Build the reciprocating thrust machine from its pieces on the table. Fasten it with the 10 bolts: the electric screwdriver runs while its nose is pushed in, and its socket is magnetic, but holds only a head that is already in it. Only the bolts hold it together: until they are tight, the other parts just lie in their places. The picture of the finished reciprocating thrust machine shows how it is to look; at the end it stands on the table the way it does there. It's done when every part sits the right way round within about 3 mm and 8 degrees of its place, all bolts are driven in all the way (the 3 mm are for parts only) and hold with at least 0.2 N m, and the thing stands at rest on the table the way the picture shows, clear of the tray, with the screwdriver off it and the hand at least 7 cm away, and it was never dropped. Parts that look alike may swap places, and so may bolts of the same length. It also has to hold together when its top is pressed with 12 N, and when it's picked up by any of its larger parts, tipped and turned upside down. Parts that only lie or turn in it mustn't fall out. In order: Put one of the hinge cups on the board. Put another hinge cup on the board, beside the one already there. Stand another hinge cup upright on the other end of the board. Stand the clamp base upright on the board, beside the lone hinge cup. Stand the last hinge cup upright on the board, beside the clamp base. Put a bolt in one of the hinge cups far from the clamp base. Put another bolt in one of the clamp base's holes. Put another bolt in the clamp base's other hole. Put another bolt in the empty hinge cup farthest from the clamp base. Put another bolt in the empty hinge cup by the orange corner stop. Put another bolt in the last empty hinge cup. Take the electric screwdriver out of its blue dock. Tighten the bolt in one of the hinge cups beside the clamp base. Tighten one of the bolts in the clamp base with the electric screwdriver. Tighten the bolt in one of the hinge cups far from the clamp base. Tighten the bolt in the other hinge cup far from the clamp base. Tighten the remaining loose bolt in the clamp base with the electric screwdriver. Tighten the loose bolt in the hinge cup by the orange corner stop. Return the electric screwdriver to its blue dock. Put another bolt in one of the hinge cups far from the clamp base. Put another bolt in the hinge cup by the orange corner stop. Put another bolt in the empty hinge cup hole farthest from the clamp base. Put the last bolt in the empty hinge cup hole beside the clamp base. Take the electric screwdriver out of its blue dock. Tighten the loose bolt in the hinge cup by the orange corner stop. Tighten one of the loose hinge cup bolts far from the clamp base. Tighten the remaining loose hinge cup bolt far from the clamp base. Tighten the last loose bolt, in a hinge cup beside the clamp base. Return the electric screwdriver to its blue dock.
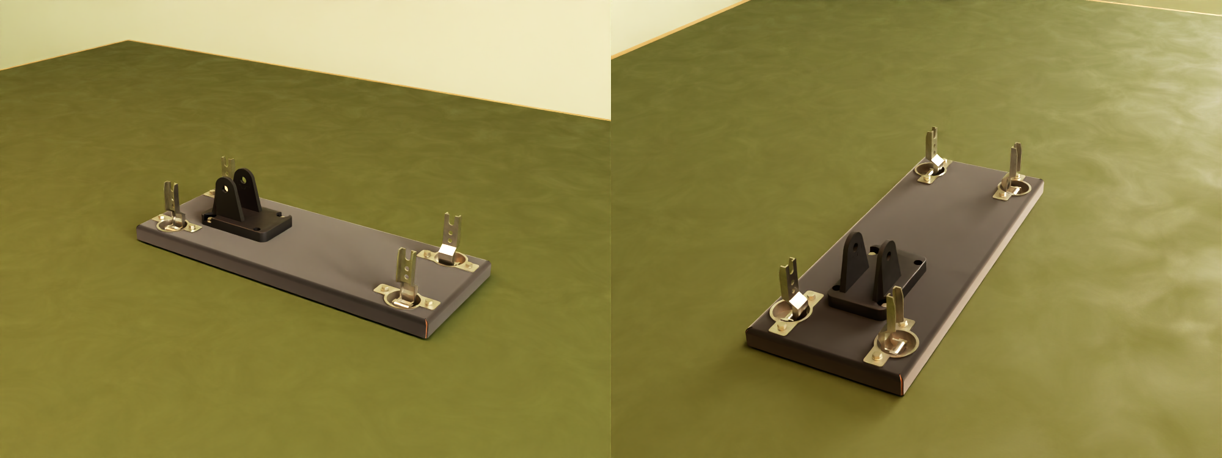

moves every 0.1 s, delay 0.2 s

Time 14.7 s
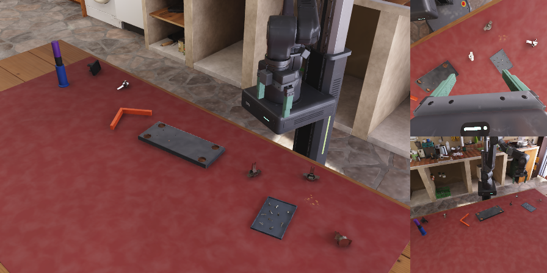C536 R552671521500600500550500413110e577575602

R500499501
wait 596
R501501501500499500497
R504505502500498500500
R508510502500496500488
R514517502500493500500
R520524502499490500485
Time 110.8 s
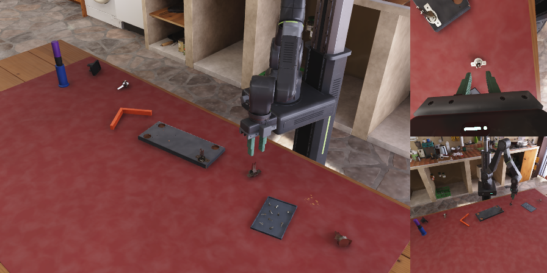C536 R544719529500600500585500552033e570585577

hold
hold
hold
hold
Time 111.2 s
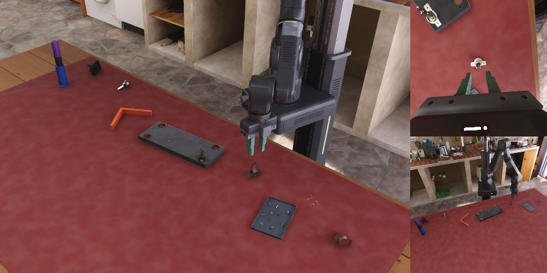C536 R544719529500600500585500552033e570585577

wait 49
R500500501
R500503501
R500507501500499500495
R499512501
R499517501500499500493
R500519501
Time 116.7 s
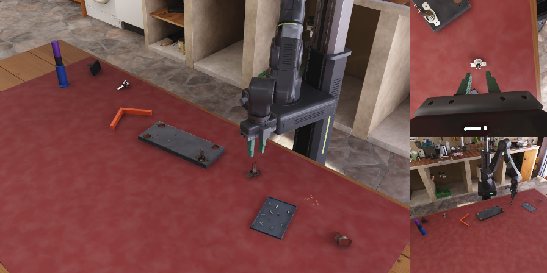C536 R544721529500600500585500553033e569586576

R500518501
R500515501
R500513501
R500510501
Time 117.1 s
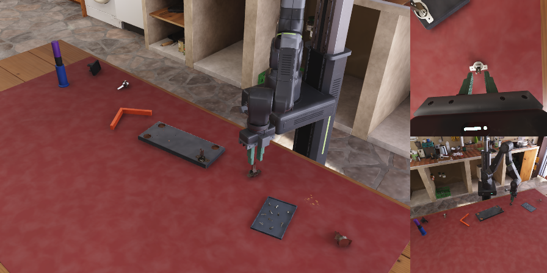C536 R544730529500600500584500554026e568590570

R500509501
R500507500
R500504501
R500501501
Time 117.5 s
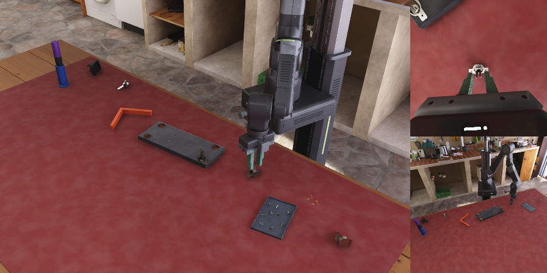C536 R544734529500600500584500553026e567593566

hold
R500500501500499500474
hold
hold
hold
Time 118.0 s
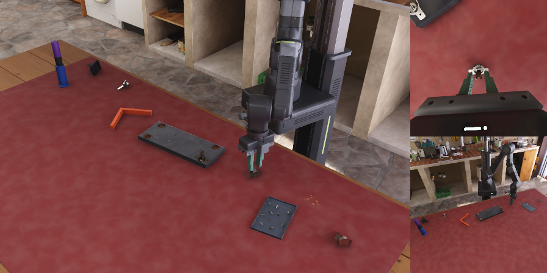C536 R544735529500600500584500554026e567594564

hold
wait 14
R500498501
R500494501
R500489501
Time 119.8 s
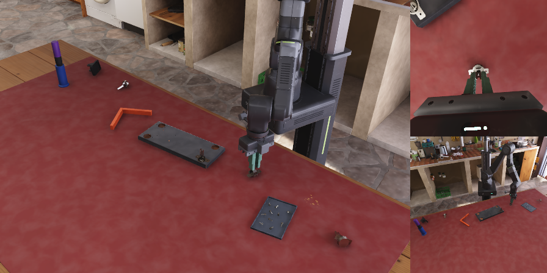C536 R544735529500600500584500554012e567594564

R499483502500501500500
R497478503500503500500
R493475508499507499500
R488476513499512499500
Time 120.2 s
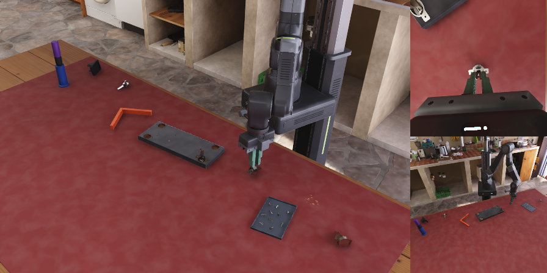C536 R544731529500600500584500554012e568592568

R481482519499519498500
R476488524499524497500
R473491528499527496500
R472493530499528495500
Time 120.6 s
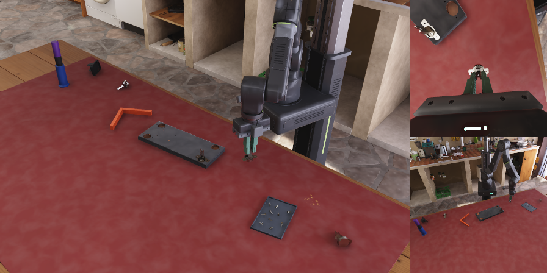C536 R537721536503600498595498532012e564585580

R472494531499529495500
R472495530500529495500
R472495529501529495500
R472496528501527495500
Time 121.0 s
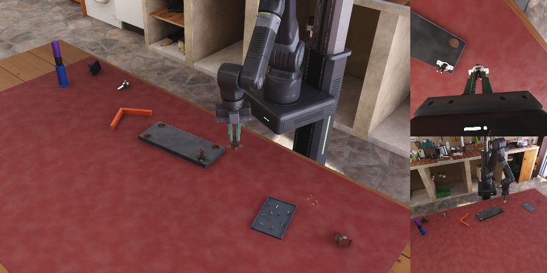C536 R525718549509599494599491489012e556582589

R476500524501523496500
R482505519501518497500
R488512513501513498500
R493517508501508498500
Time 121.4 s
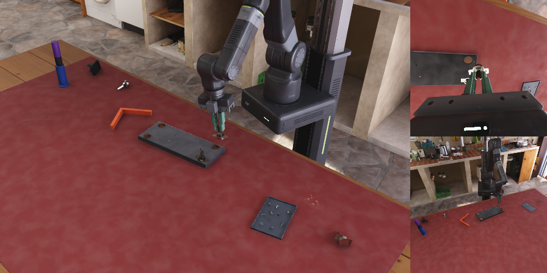C536 R514717559513599491588484456012e550582593

R497518504
R500516502
R501512501
R501507501
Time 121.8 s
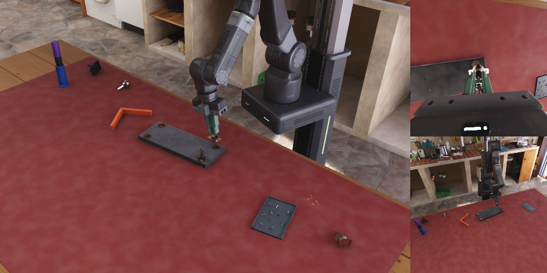C536 R510724563515598490581482444012e543586590

R501503501
hold
hold
hold
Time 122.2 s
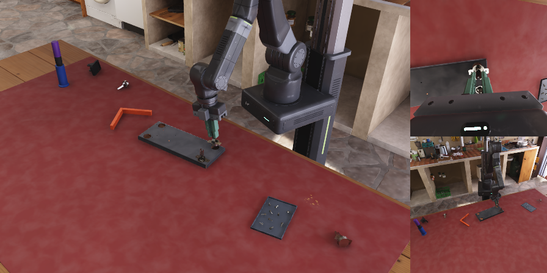C536 R511728563515598490581483444012e541588588

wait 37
R500501500
R501503500
R501505500
R501505500499500501500
R501503500
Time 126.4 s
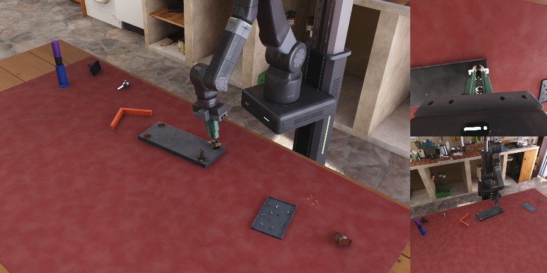C536 R511729563515598490581483444012e541588587

R501501501
hold
hold
hold
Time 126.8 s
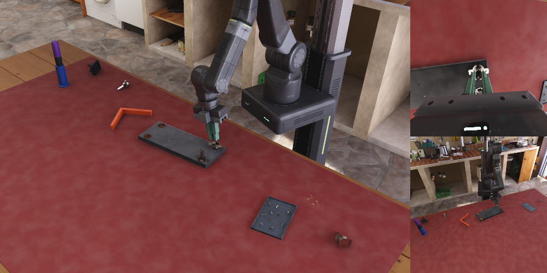C536 R511730563514599490581483444012e540589586

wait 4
R500500500
R500501500
R501502501
hold
R501501501
hold
